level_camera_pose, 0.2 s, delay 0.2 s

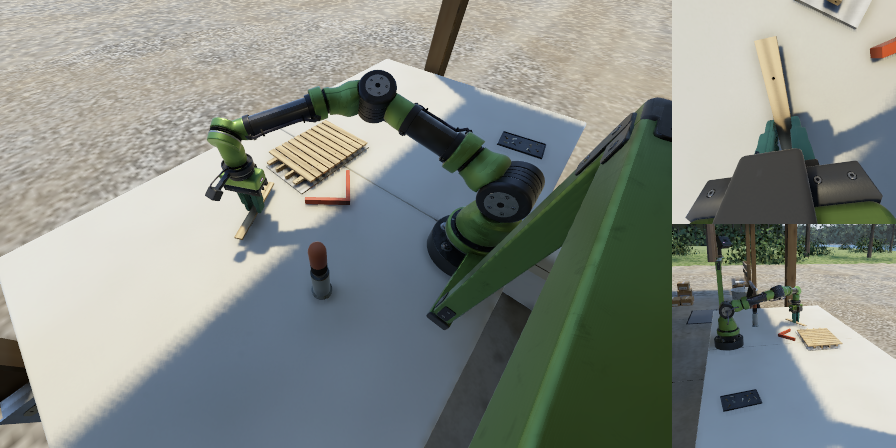R -224 503 434, -1 100 1, 97 1 -24, 22. Camera 1297, 0 80 59, 100 0 0
R444626358499600501597501476022

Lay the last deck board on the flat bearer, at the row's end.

R452619361500600501588500452012
